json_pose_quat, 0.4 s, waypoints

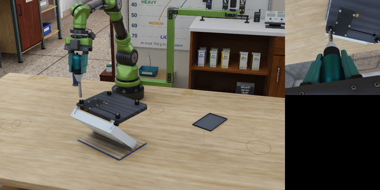R 492 -46 317, 27 0 -96, 1 100 0, 39. Camera 1824 575 840, -88 -24 -40, -26 97 -1
{"arm": {"position": [0.492, -0.046, 0.317], "rotation": [0.137, 0.003, 0.991, -0.002], "gripper": 0.039}}

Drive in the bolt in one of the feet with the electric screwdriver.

{"arm": {"position": [0.492, -0.046, 0.312], "rotation": [0.137, 0.003, 0.991, -0.001], "gripper": 0.029}}
